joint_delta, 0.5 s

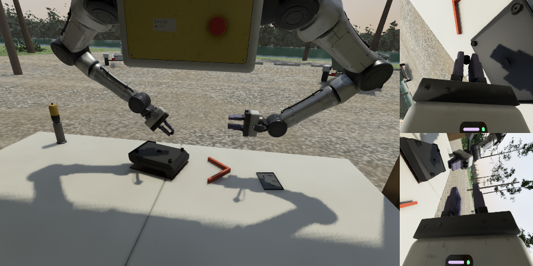R joints 47 57 -116 114 23 38 96, 232 -123 994, 1 100 0, 1 0 100, 27. L joints 59 53 -124 120 28 -10 117, 259 134 919, 1 -73 -69, -33 64 -69, 14. Torso joints 522. Base. Camera -574 -92 1287, 91 10 -40, 13 -99 3

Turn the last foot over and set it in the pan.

R502500499498498503502500 L554497492507625163556486 T501
